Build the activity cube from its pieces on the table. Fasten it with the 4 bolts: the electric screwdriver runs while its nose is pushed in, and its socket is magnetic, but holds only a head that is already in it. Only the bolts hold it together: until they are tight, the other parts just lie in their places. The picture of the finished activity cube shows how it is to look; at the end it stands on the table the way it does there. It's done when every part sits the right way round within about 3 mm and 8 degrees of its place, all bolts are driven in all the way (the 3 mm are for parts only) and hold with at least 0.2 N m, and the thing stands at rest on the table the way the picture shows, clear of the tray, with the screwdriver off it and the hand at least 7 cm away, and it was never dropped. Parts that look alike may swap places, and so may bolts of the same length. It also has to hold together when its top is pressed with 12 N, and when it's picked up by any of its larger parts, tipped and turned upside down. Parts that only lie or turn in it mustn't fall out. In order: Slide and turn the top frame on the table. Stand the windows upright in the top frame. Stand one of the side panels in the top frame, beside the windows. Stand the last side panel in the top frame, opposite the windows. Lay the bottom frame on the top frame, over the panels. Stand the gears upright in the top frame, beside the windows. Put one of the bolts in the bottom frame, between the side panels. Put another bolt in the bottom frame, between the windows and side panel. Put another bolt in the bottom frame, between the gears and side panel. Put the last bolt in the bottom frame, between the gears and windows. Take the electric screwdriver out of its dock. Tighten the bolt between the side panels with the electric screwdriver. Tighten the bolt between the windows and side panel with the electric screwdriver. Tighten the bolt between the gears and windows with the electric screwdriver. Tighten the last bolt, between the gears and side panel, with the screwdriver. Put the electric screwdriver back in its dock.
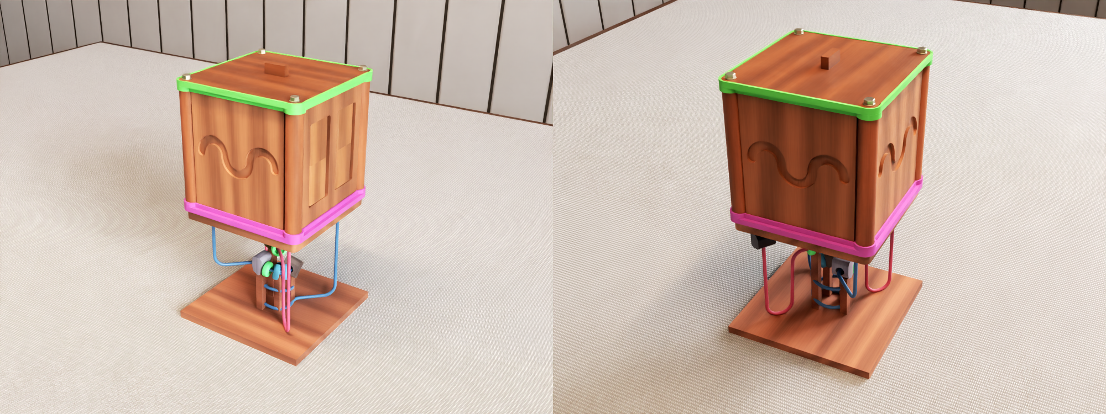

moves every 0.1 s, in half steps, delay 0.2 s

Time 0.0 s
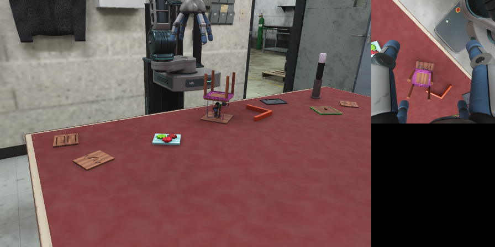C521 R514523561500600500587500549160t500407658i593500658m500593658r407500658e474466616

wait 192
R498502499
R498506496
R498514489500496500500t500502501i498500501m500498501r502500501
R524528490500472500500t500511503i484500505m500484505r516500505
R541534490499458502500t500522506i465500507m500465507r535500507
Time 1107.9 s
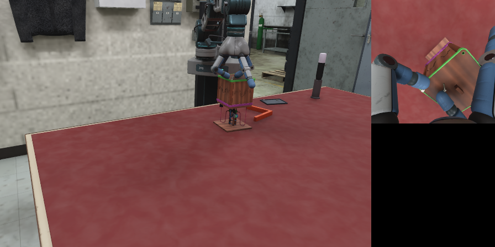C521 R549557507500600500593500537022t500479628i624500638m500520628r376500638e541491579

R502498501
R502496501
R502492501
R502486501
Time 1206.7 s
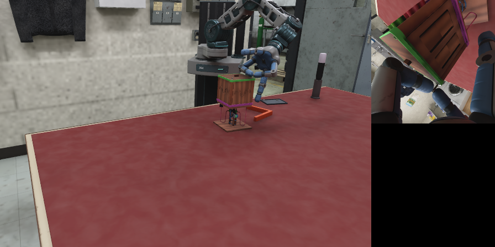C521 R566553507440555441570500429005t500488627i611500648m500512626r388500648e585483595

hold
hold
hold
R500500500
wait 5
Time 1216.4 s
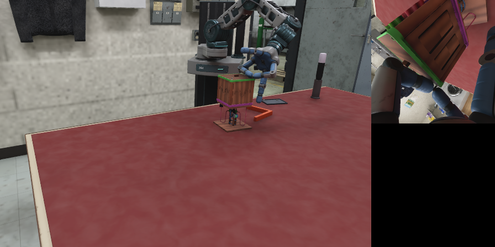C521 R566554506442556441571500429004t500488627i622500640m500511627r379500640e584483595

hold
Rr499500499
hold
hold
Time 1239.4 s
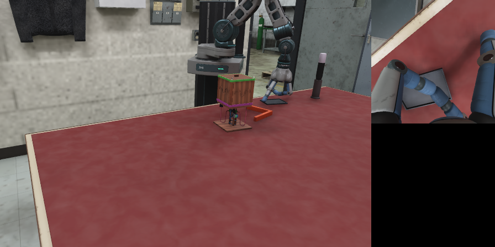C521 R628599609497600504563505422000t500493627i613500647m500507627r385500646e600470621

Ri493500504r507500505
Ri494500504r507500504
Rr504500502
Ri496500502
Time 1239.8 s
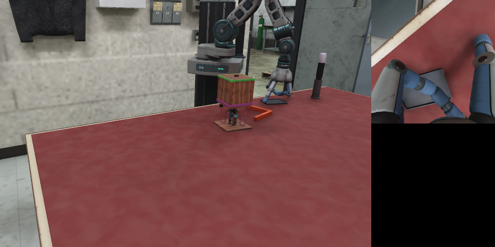C521 R628599609497600504563505422000t500493627i605500652m500507627r393500652e600470621

Ri500500499r504500502
Ri501500499r505500502
Ri498500501
R500500500i496500502r505500503
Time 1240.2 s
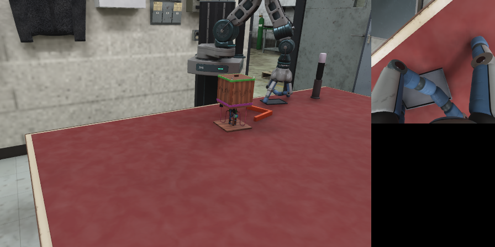C521 R628599609497600504563505422000t500493627i602500654m500507627r396500653e600470621

Rr506500503
hold
Ri498500501r505500502
hold
hold
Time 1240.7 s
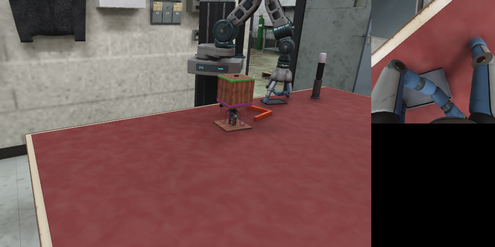C521 R628599609497600504563505422000t500493627i598500656m500507627r398500654e600470621

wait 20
R492496501
R480488503
R462476502500504500500
R443464501
R428456498500506500500
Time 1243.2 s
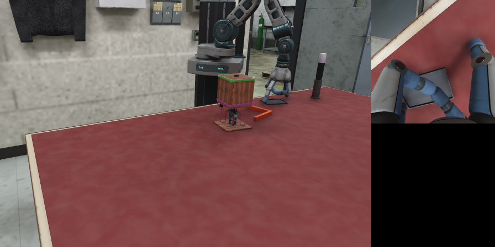C521 R626598610497600504563505422000t500493627i597500656m500507627r401500655e599468622

R420452492498506499500
R418452484500506500500
R420454475500506500500
R424456466
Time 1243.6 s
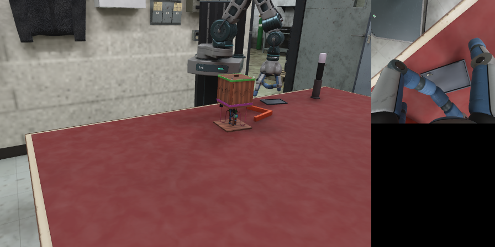C521 R614590609498600503560504420000t500493627i597500656m500507627r402500655e584460624

R423456460499504502500
R425458454499506502500
R428462449502506501500
R432464444502506501500
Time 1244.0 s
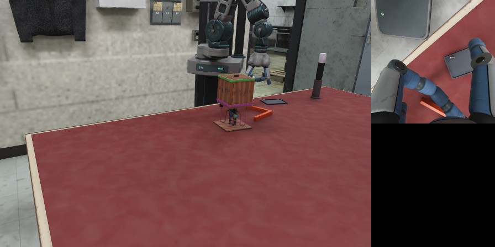C521 R595579602499600502557503418000t500493626i597500656m500507627r402500655e564455627

R434464441499506502500
R438464439497506500500
R442468437
R445470432500504500500
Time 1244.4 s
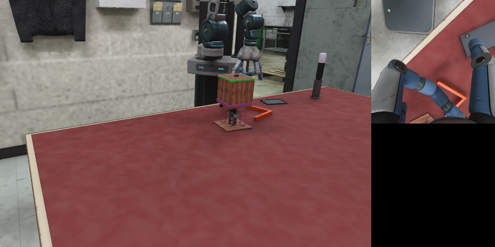C521 R580571591499600502553503415000t500493626i597500656m500507627r402500655e550453629

R447472429500506500500
R449472427499506502500
R451474424499506502500
R456474420497506500500
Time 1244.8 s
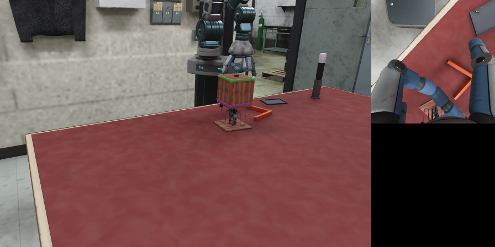C521 R568564577499600502550502413000t500493626i597500656m500507627r402500655e544454626

R459476415498506499500m500497498
R465478414498506499500
R469480412497506500500
R477482411497506500500
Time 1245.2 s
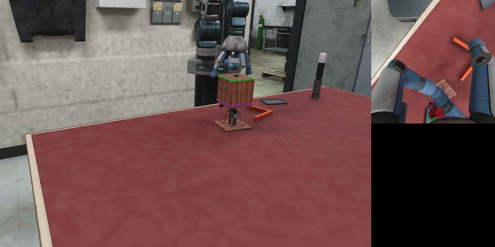C521 R558558560499600502546502411000t500493626i597500656m500507627r402500655e541456618

R486484409
R494488408497506500500
R504492407497508500500
R512494413498506499500
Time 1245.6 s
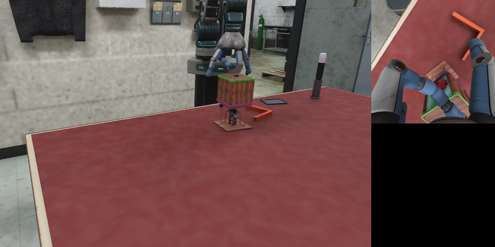C521 R552554541500600501543501410000t500493627i597500656m500507627r402500655e541461606

R518496422498504499500
R518498444497504500500m500497497
R515500464
R508500481497502500500
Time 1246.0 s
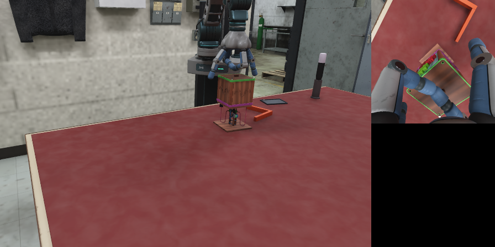C521 R554553522500600501539501408000t500493627i597500656m500507627r402500655e544472591

R503500492
R500500497498500499500
hold
hold
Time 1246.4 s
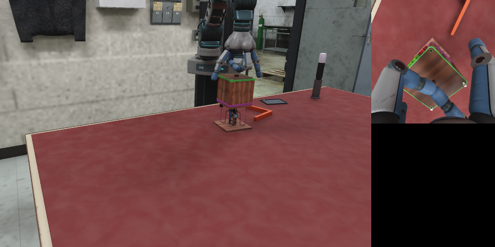C521 R556553517500600501537501407000t500493627i597500656m500507627r402500655e546476588

hold
hold
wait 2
R502504501
R502508501
